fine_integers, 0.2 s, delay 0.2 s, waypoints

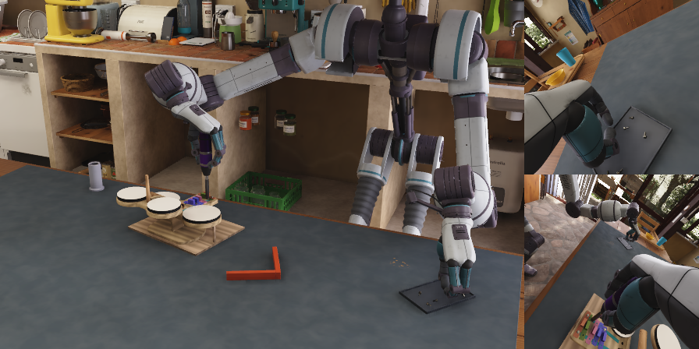R 629 -378 954, -1 1 -100, 9 100 1, 25, tips 21 35 153, 34 78 154, 10 82 154. L 753 330 789, 4 -2 -100, -88 -47 -3, 0, tips 24 -45 133, 27 -72 135, 8 -54 93. Base. Camera 2017 472 1547, -84 -41 -37, -44 90 0
62917,-37806,95410,-1480,-31264,-213,2454,2143,3536,15293,3377,7844,15394,956,8217,15377,75280,32974,78858,-26909,16070,-693,0,2414,-4490,13345,2705,-7163,13520,843,-5429,9265,0,0,0

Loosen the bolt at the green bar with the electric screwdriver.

62917,-37816,95400,-1536,-31258,-157,1023,2195,6028,14506,3126,6909,15098,853,6785,14864,75261,32936,78928,-26909,16070,-697,0,2423,-4528,13306,2703,-7095,13545,888,-5486,9287,54,-47,-4
